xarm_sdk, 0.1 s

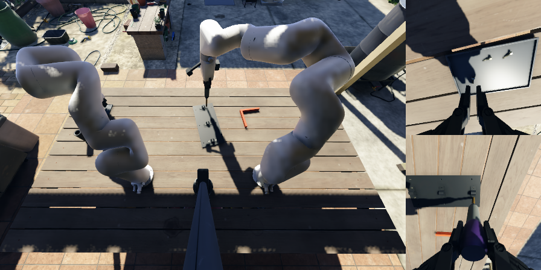R 516 -20 226, 0 1 -100, 98 21 0, 34. L 517 661 49, 3 0 -100, 23 97 0, 10. Camera -97 0 788, 46 0 -89, 0 -100 0
right.set_servo_cartesian([516.1, -20.1, 226.2, 179.9, -0.7, 102.4])
right.set_gripper_position(329)
left.set_servo_cartesian([516.6, 661.3, 48.8, 179.8, 1.7, 166.6])
left.set_gripper_position(96)

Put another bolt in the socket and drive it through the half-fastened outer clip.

right.set_servo_cartesian([516.1, -20.1, 225.0, 179.9, -0.7, 102.4])
right.set_gripper_position(0)
left.set_servo_cartesian([516.6, 661.3, 41.7, 179.8, 1.7, 166.6])
